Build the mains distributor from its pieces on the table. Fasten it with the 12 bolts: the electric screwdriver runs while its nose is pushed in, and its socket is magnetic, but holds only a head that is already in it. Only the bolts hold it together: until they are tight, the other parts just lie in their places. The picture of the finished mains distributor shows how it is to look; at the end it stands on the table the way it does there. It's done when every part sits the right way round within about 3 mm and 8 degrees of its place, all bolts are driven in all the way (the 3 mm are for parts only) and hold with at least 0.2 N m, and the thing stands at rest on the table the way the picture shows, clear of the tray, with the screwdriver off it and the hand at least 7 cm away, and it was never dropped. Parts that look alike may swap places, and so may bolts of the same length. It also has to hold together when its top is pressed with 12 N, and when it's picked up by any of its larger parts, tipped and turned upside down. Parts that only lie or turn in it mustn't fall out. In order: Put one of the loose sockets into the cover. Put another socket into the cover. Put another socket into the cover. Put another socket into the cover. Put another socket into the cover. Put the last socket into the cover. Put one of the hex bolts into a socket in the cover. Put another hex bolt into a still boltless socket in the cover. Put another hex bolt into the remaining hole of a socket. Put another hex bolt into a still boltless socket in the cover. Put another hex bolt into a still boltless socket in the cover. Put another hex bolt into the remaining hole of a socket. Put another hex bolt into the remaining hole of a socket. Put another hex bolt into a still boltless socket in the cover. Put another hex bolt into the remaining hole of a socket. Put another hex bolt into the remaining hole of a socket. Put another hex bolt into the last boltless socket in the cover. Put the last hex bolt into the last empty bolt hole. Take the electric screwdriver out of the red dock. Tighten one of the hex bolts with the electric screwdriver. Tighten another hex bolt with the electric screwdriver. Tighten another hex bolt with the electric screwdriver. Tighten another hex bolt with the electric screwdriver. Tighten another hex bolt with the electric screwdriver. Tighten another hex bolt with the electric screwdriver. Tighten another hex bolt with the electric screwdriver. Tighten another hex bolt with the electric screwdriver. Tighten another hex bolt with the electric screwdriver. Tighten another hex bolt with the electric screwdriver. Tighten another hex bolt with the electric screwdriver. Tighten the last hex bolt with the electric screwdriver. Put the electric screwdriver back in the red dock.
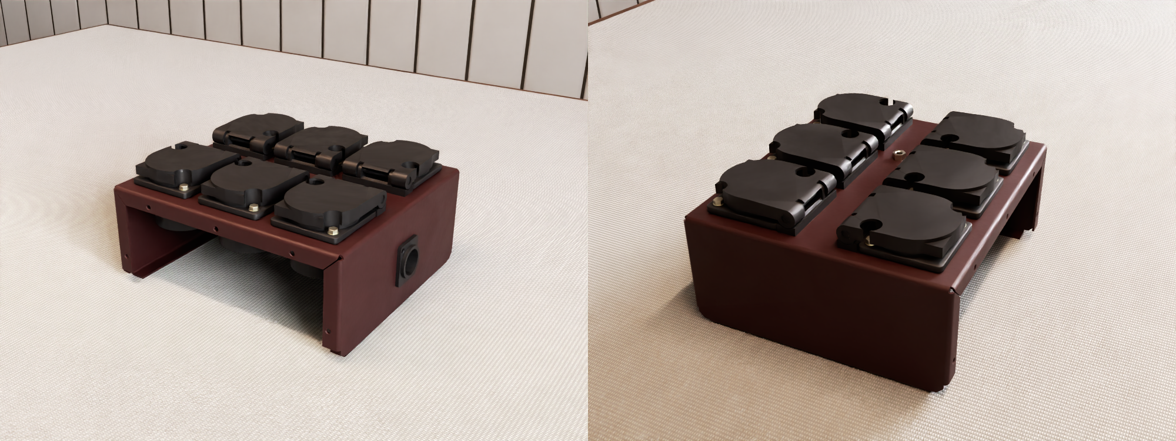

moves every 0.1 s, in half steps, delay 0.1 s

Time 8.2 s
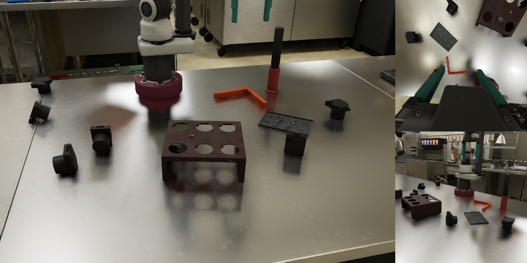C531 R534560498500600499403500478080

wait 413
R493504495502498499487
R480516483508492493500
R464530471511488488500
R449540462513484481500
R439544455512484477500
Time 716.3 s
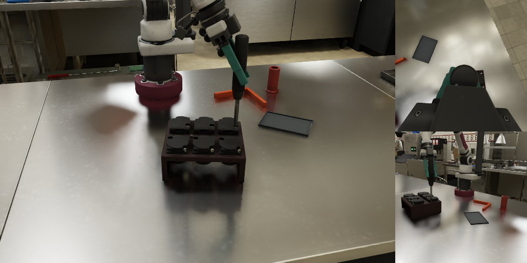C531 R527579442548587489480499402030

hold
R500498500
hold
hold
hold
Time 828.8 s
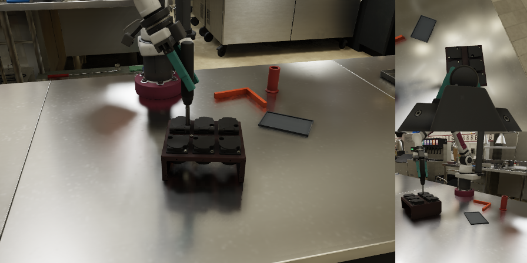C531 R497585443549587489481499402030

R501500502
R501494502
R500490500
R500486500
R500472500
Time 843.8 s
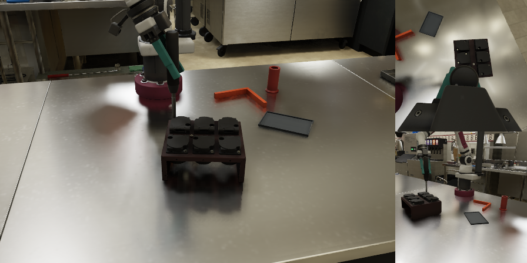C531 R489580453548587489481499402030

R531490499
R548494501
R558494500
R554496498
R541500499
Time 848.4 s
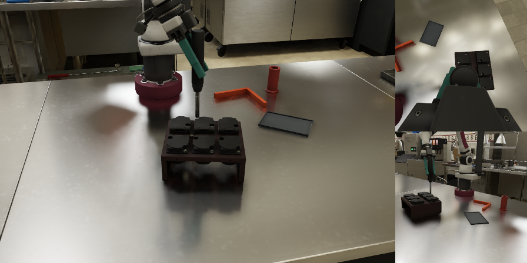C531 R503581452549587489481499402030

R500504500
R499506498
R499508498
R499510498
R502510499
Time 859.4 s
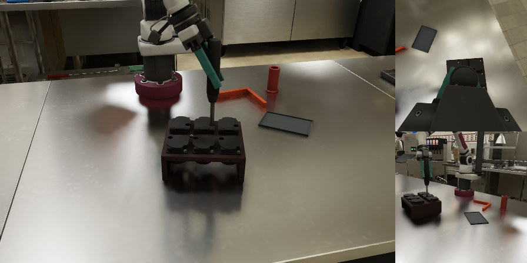C531 R512583442549587489481499402030

hold
R501506502
hold
hold
hold
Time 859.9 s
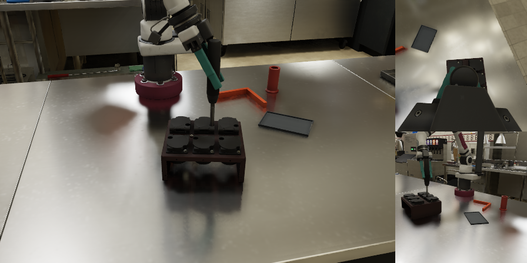C531 R512583442548587489481499402030

R500506500
hold
hold
R501506502
hold
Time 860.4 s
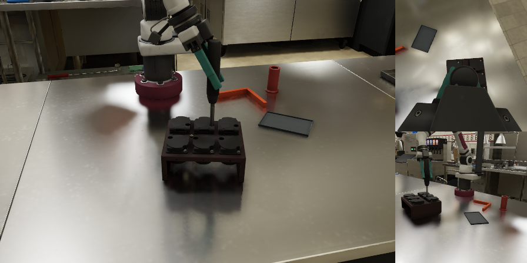C531 R512583442549587489481499402030

R498506501
hold
hold
hold
R500506500
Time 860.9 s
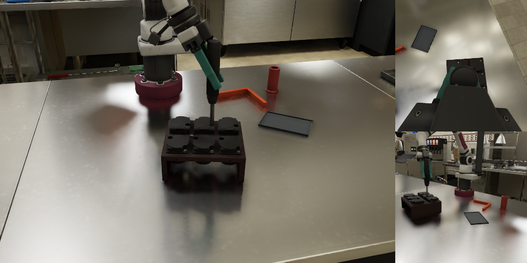C531 R512584442549587489481498402030

hold
R501506502
hold
R500506500
R500506500
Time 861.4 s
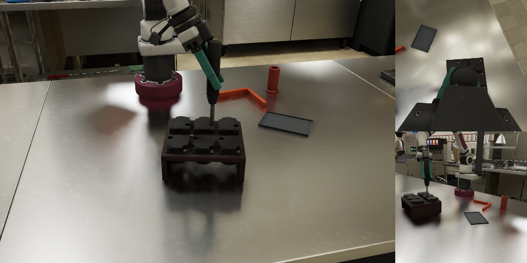C531 R512584442549587489481498402030

hold
hold
R500506500
hold
R501508502
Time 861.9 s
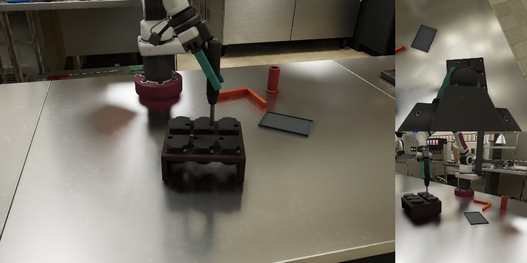C531 R512584442549587489481499402030

hold
R500506500
R500506500
hold
hold
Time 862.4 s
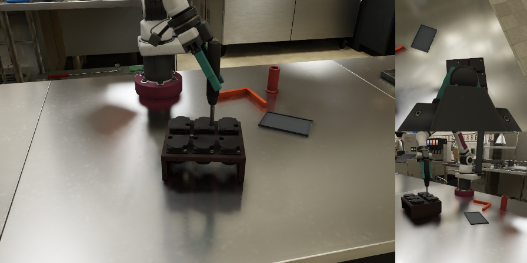C531 R512584442549587489481499402030

R500506500
R500508500
hold
hold
hold
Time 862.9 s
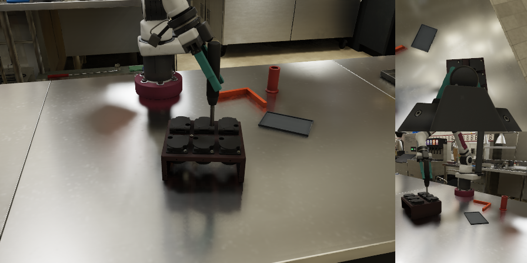C531 R512584442549587489481499402030

hold
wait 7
R500500500
R500494500
R500492500
R500490500
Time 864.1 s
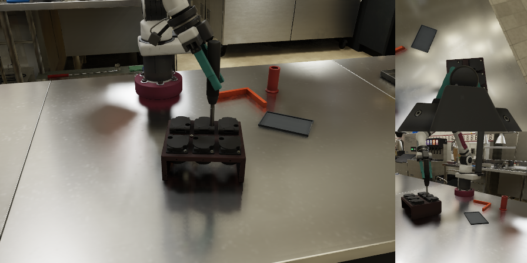C531 R512584442549587489481499402030

R500478500
R501472502
R506480510
R513490521
R519494531
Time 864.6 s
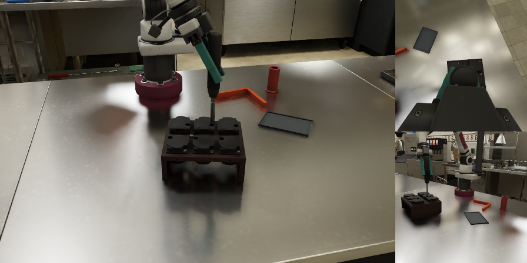C531 R513579444548587489480498402030

R521496537
R520498533
R515502524
R506504513
R501502504
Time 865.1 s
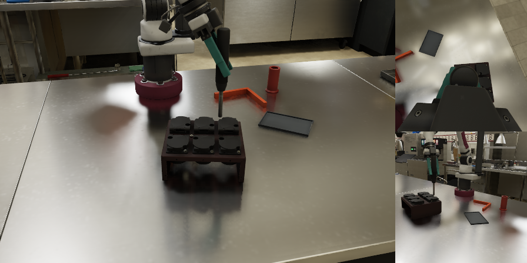C531 R518579451548587489480498402030

hold
hold
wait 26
R500502500
R500504503
R500504503
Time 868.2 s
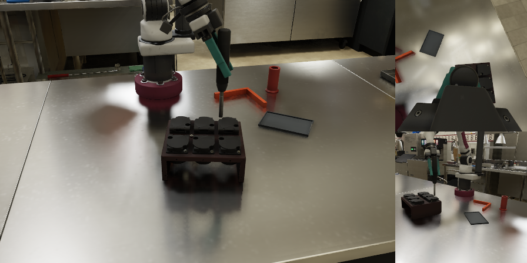C531 R518580451549587489481499402030

R500504503
R498504501
R498504501
R500504500
R500506500
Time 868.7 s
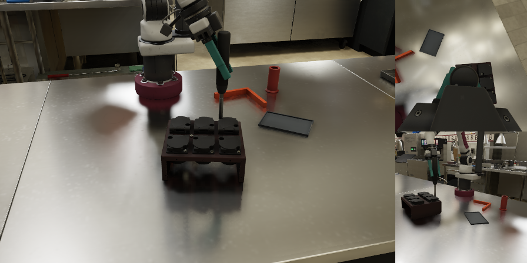C531 R518581452549587489481499402030

R500508500
R500510500
R500512500
R500512500
hold
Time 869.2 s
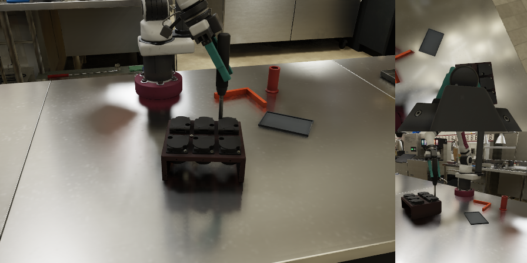C531 R518583452549587489481498402030

hold
hold
R501506502
hold
R500506500
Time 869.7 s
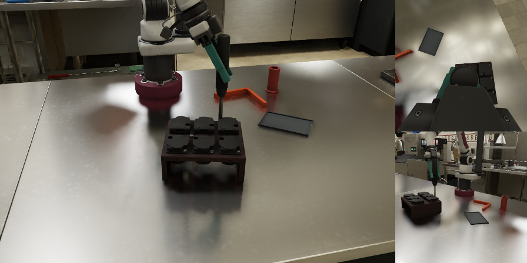C531 R518583452548587489481498402030

hold
hold
R501506502
hold
hold
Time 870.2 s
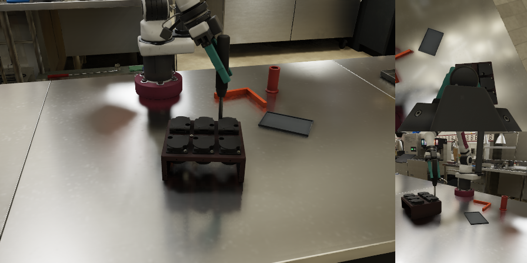C531 R518583452548587489481498402030

R500506500
hold
R500506500
hold
R500508500
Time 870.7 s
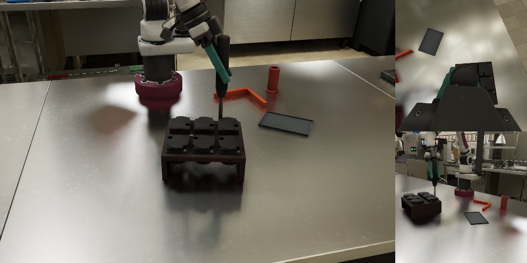C531 R518584452549587489481499402030

hold
R501506502
hold
R501506502
hold
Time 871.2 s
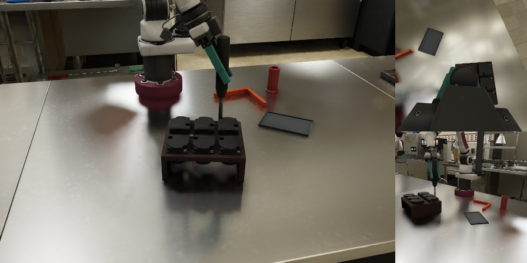C531 R518584452548587489481498402030

hold
hold
R501508502
hold
hold
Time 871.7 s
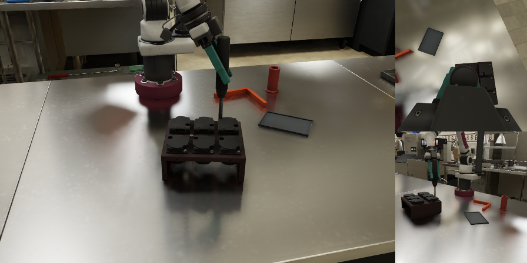C531 R518584452548587489481498402030

hold
hold
hold
R500508500
hold
